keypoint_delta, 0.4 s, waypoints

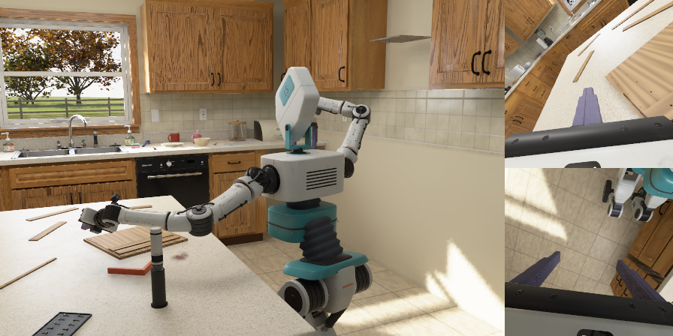R 263 283 2284, 0 100 0, -80 0 -60, 128. L -641 486 1650, -64 35 69, 75 49 45, 0. Base. Camera 594, 0 16 99, 100 1 0

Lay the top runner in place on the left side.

R500500500 L490512506448473458456479445 B500500500
